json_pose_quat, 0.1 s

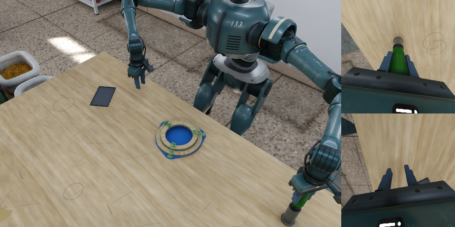R 400 -258 872, 0 0 -100, 97 26 0, 34. L 463 593 924, 0 0 -100, 87 -50 0, 34. Base. Camera 1043 619 1759, -48 -51 -72, -70 71 -3
{"right": {"position": [0.400, -0.258, 0.872], "rotation": [0.001, 0.610, 0.792, 0.000], "gripper": 0.034}, "left": {"position": [0.463, 0.593, 0.924], "rotation": [0.000, 0.865, 0.502, 0.001], "gripper": 0.034}, "base": [0.000, 0.000, 0.000]}

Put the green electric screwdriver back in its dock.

{"right": {"position": [0.399, -0.258, 0.872]}, "left": {"position": [0.463, 0.593, 0.921], "gripper": 0.000}}
